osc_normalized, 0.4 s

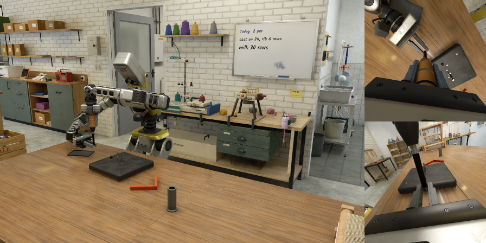R 462 -8 101, 0 99 -14, 100 0 1, 15. L 461 -1 236, 0 0 -100, -55 83 0, 35. Base. Camera 1606 1366 666, -82 -52 -24, -54 84 0

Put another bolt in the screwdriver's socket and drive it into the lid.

[0.000, 0.000, 0.000, 0.000, 0.000, 0.000, 0.74, 0.001, -0.005, 0.024, 0.000, 0.000, 0.000, 0.54, 0.000, 0.000, 0.000]
